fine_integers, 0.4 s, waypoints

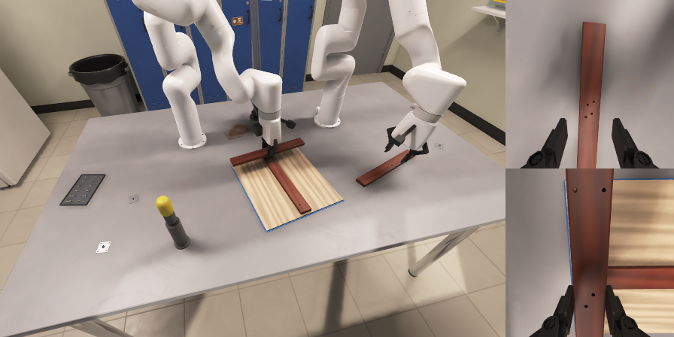R 269 -30 73, 0 1 -100, 98 18 0, 40. L 423 422 87, -1 -18 -98, -92 -38 8, 59. Camera 940 -231 658, -69 14 -71, 22 98 -2
26948,-3021,7333,-20057,-24067,-132,3997,42320,42169,8683,24871,-16549,1362,5906

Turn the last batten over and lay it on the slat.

26699,-2993,5294,-20036,-24232,-53,3033,41050,45004,5149,25548,-18189,92,5907
